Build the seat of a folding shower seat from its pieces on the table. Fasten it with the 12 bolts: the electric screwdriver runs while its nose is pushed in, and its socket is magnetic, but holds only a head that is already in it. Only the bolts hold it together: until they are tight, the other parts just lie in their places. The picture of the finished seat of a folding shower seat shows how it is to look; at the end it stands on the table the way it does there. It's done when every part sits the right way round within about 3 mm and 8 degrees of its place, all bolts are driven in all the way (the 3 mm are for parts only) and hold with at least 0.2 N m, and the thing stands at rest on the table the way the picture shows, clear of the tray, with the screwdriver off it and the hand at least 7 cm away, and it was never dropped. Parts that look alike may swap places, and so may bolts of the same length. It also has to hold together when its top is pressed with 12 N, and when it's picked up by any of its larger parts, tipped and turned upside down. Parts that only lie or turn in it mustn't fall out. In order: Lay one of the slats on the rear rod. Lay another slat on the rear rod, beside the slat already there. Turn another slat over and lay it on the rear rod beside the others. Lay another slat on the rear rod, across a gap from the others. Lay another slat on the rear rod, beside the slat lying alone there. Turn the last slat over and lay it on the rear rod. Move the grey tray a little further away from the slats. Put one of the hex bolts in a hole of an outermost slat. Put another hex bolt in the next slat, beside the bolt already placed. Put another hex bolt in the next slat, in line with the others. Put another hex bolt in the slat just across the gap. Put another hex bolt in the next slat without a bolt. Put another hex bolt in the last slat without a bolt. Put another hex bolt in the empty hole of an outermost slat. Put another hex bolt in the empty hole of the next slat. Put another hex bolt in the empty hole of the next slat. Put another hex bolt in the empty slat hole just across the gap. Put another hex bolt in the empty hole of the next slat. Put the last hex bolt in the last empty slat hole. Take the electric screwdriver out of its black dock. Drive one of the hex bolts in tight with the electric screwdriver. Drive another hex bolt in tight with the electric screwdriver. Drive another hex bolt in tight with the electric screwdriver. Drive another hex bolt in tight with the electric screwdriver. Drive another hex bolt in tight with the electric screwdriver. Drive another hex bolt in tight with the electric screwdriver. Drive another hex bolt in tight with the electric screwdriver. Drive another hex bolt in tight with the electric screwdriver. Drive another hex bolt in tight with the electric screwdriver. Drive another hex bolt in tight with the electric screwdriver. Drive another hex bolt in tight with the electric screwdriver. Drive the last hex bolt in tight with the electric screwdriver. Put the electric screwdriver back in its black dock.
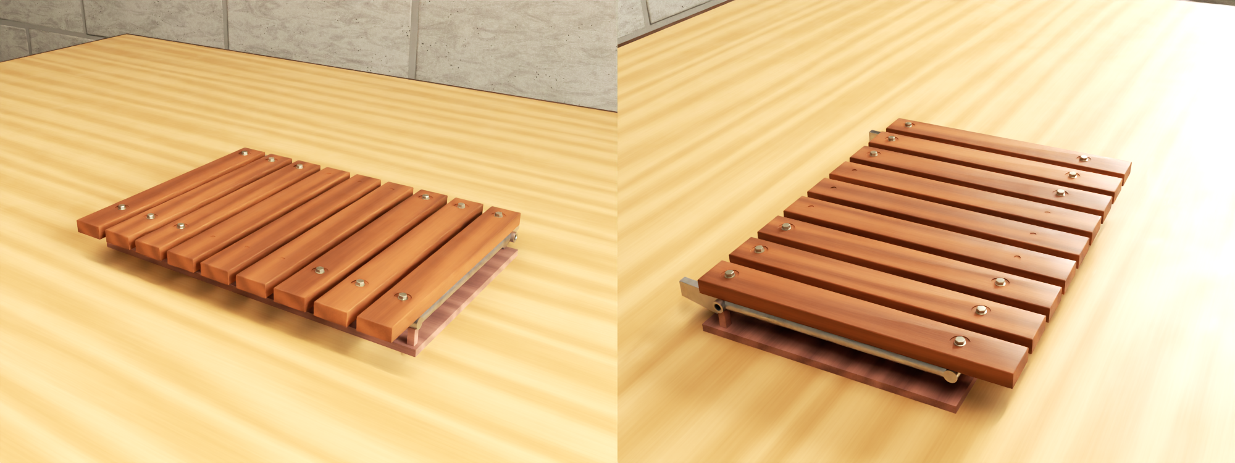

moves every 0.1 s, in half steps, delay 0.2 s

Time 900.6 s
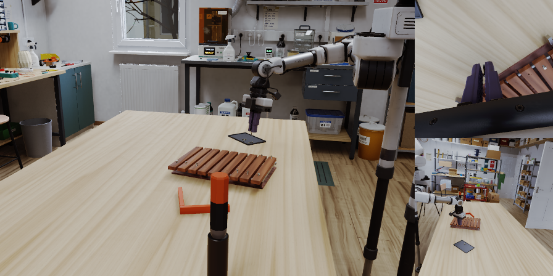C517 R539599589481597482566499425006e636527621

R496518418481488519500
R498520439488492513500
R500522463492496507500
R500520483495498504500
R499514494
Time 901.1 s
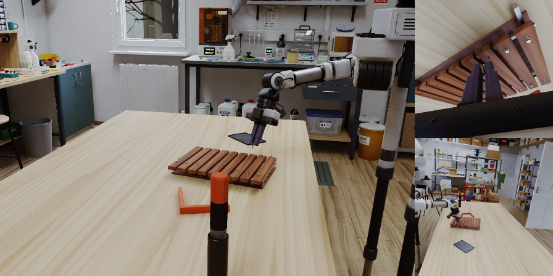C517 R538604569470589467573499432006e640539620

R498508499
hold
R500502500
hold
hold
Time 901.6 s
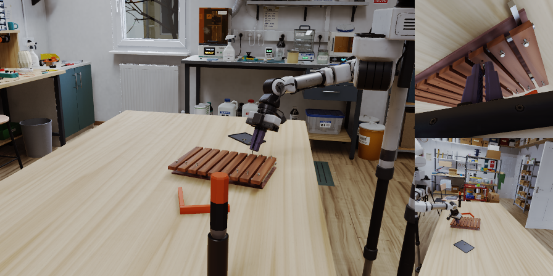C517 R538606569469589465573499432006e640541620

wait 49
R500502500
R500504500
R499506502
R499506502
R500506500
hold
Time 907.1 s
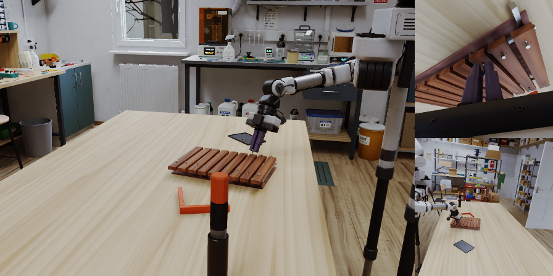C517 R538607569469589465573499432006e640542620

R500502500
R500502500
hold
R502500501
hold
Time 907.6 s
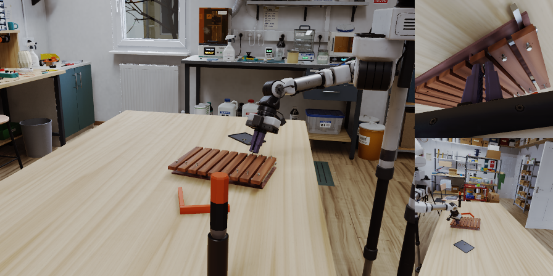C517 R538608569469589465573499432006e640542620

hold
R499500502
hold
R498502499
hold
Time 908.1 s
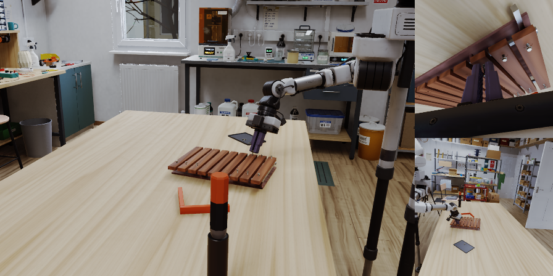C517 R538608569469589465573499432006e640542620

R501500498
R503500500
R502502501
hold
R499502502
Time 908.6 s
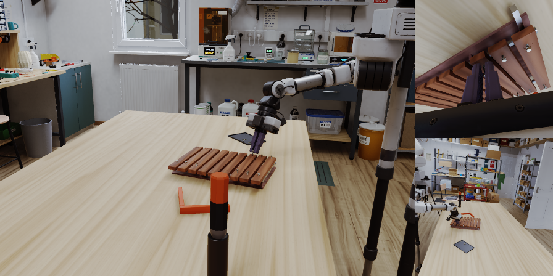C517 R538608569469589465573499432006e640542620

R499502502
R500504500
hold
hold
hold
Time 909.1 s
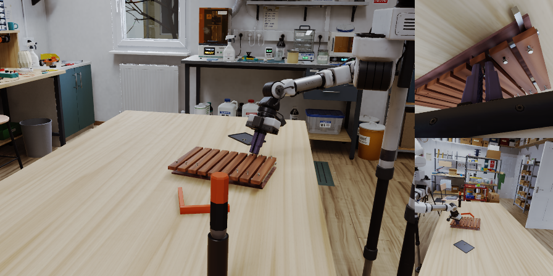C517 R538609569469589465573499432006e640542620

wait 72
R500500500500500500515
R500500500500500500503
R500500500500500500506
hold
R500498500
R500492500
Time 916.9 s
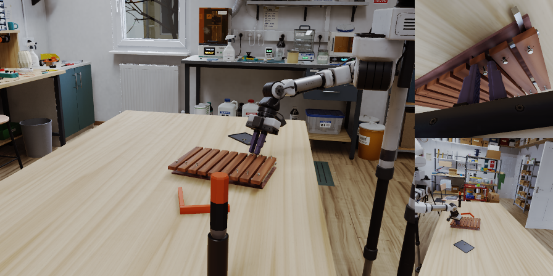C517 R538609569469589465573499432013e640542620

R500484503
R499478512501500498500e500490500
R497476528505502496500
R498482550508504493500
R501490570509506491500
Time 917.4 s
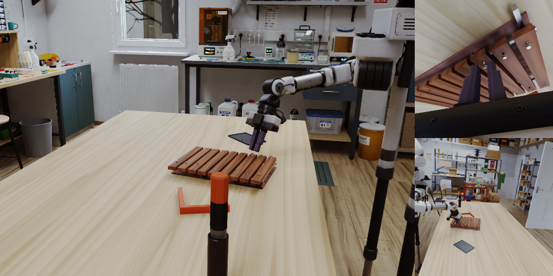C517 R538605571470589466573499432012e640540620

R502494586510508490500
R499496596512510487500
R498500600514510488500
R498502600514510488500e488480503
R503504601512508487500
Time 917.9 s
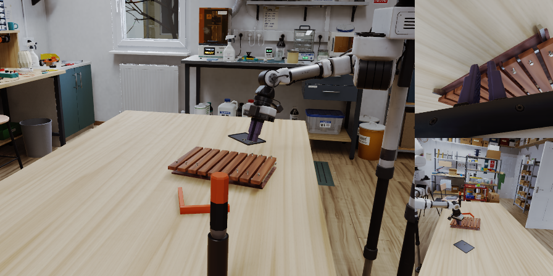C517 R538603592477594477568499427012e639531621

R503508601512508487500
R498514600512510487500
R497518599512510487500
R499524596513508485500
R500526592512508487500
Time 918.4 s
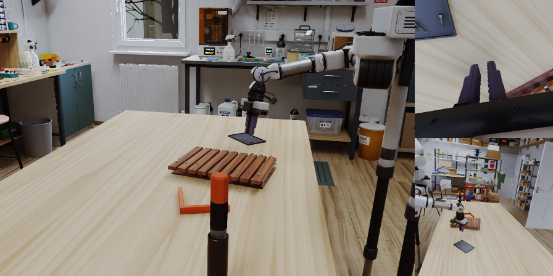C517 R538605620487599489561499421012e633528622

R500524584509508487500
R501518573508508489500
R501512553508506493500
R502506531505502496500
R501502513
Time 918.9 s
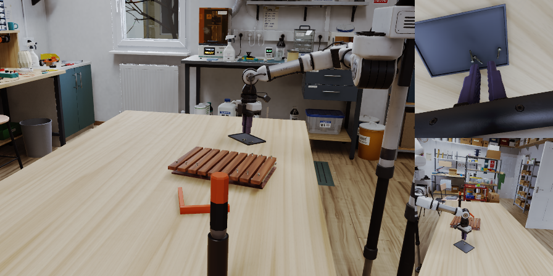C517 R538611643499600498555499417012e624528623

hold
hold
hold
hold
hold
hold
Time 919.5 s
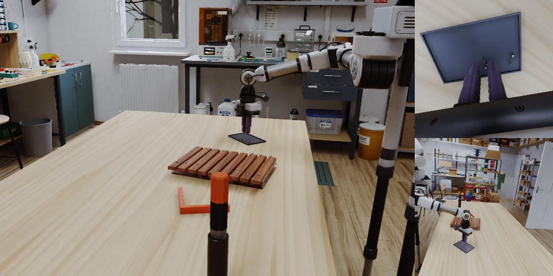C517 R539612645499600499555500417012e623528623

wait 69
R500502500
R502508501501502498500
R503514502
R505520504500502500500
R505524506
R505520506500502500500
R503514502
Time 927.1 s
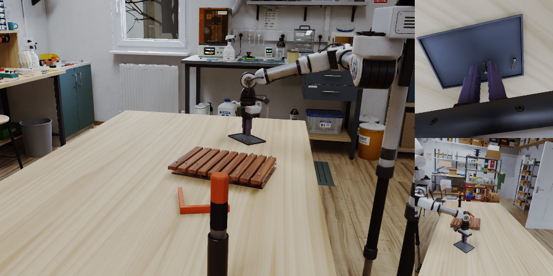C517 R540616646500600500554500416012e623530623

R502508501
Re503510500
hold
hold
hold
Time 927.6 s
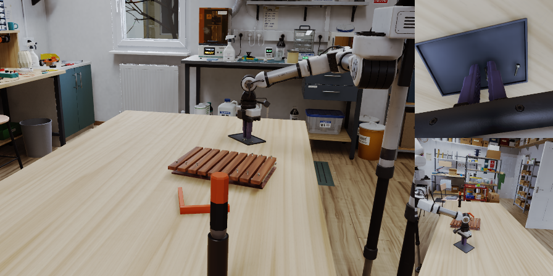C517 R540618646500600499553500415012e623532623

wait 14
R500502500
R500504500
R500508500
R500508500
R500508500
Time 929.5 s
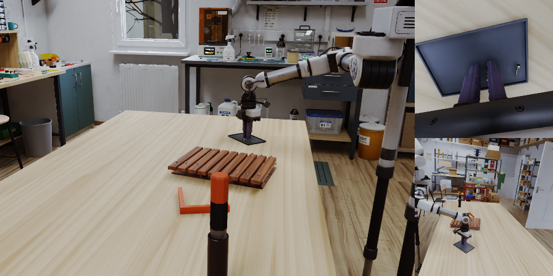C517 R540619646500600500553500415012e623533623

hold
R501504498
hold
hold
hold
hold
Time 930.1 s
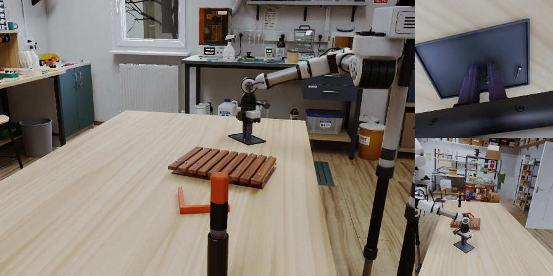C517 R540620646500600500553500415012e623533623

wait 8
R500502500500500500488
hold
hold
hold
hold
hold
hold
hold
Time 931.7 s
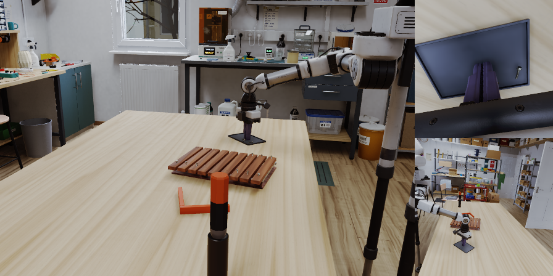C517 R540620646500600500553500415001e623533623

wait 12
R498500503
R495500506
R493500510
R491498516
R490498517
R489500515
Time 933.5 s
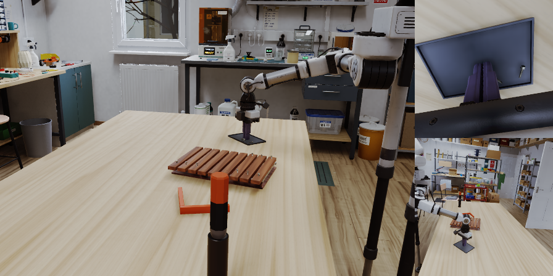C517 R539619649500600500553500415001e621534623

R491500513
R494500508
R499502504
hold
hold
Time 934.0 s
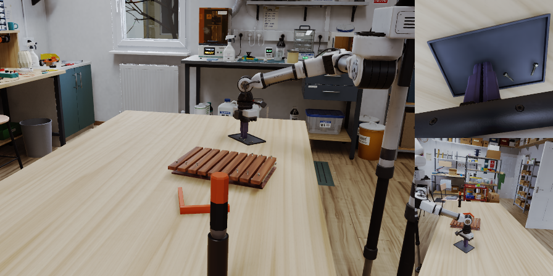C517 R537620651500600500553500415001e619534623

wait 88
R500500500500500500515
R500500500500500500510
hold
hold
hold
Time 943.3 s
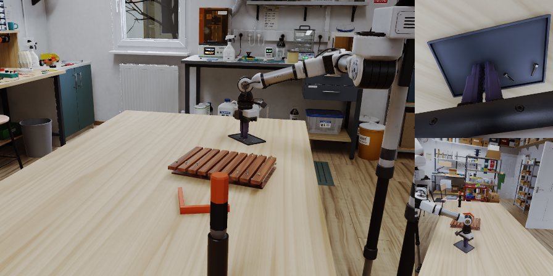C517 R537620651500600500553500415016e619534623

R498494499
R498486499
R501472496504502495500
R504462488507502488500
R504452478513502479500
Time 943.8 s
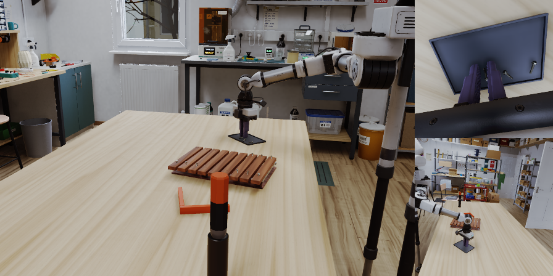C517 R537617650501600501553500415011e619532623

R504448468517500473500
R508450466518500469500
R510454465519502467500
R509454467520502465500
R509452467520502465500
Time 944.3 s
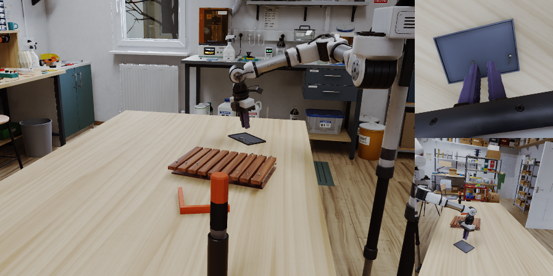C517 R539602641528594517552500414011e609518622

R506452468519502467500
R503460472518502469500
R495486486518502469500
R483516503517502470500
R470548520516502472500
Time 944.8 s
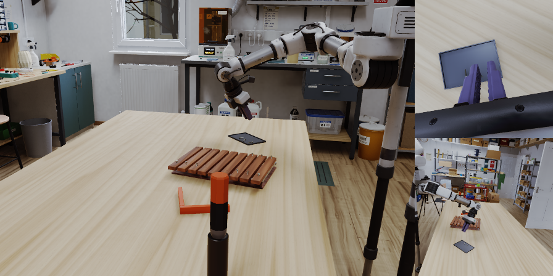C517 R540593635553579531550500414011e592511617

R464568533514502473500
R464576536513500475500
R469570532513500479500
R475552524509500487500
R483532517506498492500
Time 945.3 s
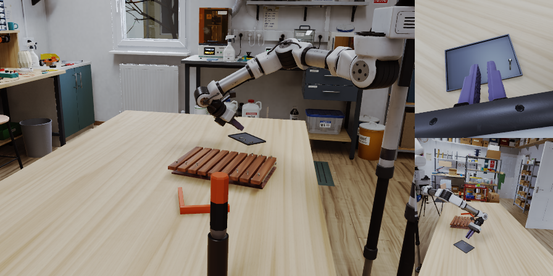C517 R531611643571559539548499413011e568530608

R491516509
hold
R500500503
hold
R500500500
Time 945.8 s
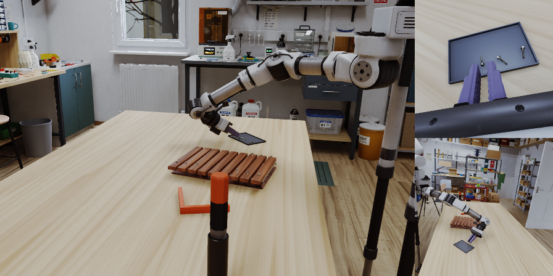C517 R529614645572556540549499413011e563536605

hold
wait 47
R505504504
R510508507
R516512512
R518512513
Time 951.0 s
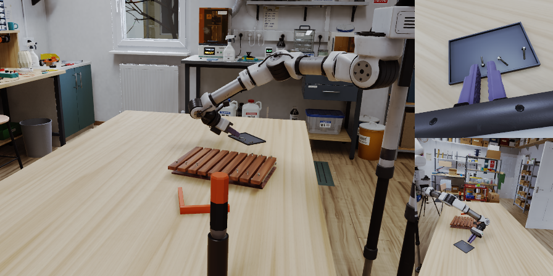C517 R530615646572556540549499413011e564536605

R516510512
R511508508500498500500
R506506505
R503502502
R503502502
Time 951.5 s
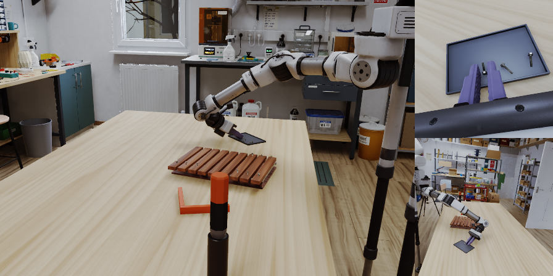C517 R534617648572556541550499413011e567537607

R503500502500500500488
R502500501
hold
hold
hold
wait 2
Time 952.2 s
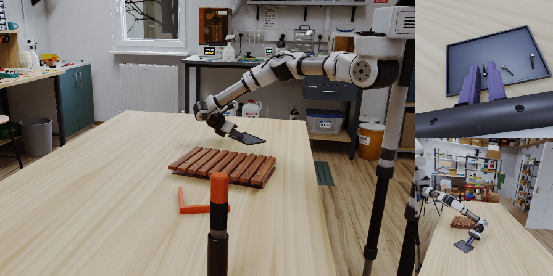C517 R534617649572556541550499414011e567537607

hold
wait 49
R498494499
R497486498
R496474495498500503500
R495464486495500506500
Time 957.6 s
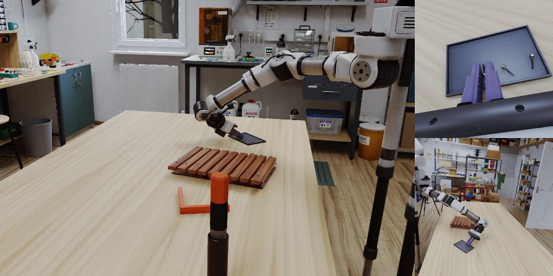C517 R534617649572556541550499414006e567536607

R492458474492498514500
R484458461487496521500
R481460451481496526500
R479462445479494529500
R478464442478494531500
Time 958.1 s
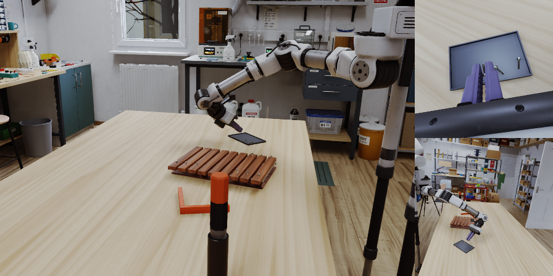C517 R531607642563568538552499415006e575523612

R478464442478494531500e553470519
R475464442479494529500
R471466442477494528500
R471466442474494528500
R474470441474494528500
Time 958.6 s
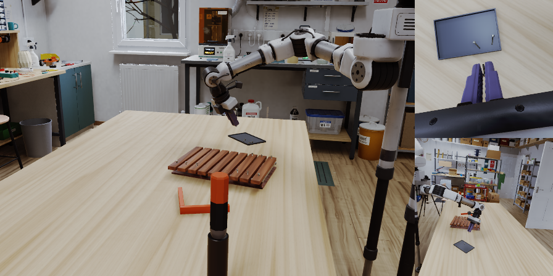C517 R525597626539588526558499419006e588514616

R475484442476492529500
R477500443476492527500
R476512441476494527500
R476520438474494528500
R475522440473492527500
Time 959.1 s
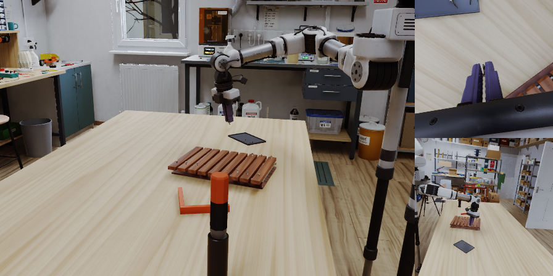C517 R518592610513599507564497423006e598516620

R475522442474492526500e531556512
R474522444474492526500
R474522444474492526500
R476522445474494526500
R477520443474494526500
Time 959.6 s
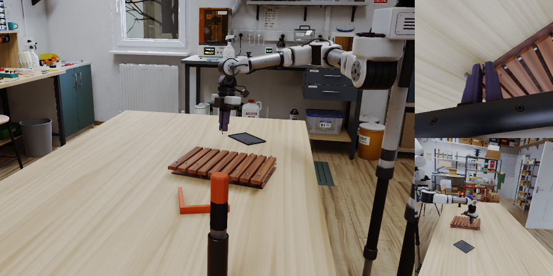C517 R511598594489598483570495429006e606530622

R481520454477494521500
R488522466483494513500
R493522480490496507500
R494520491
R498514499499500502500
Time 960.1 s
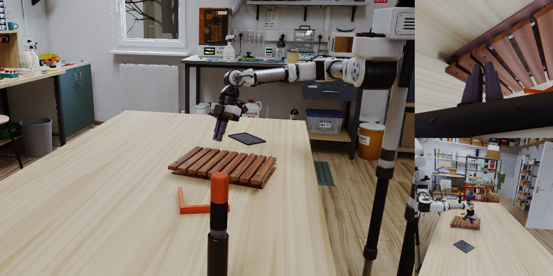C517 R506604582474589463575495434006e610544622

R502508501
R500504503
hold
hold
hold
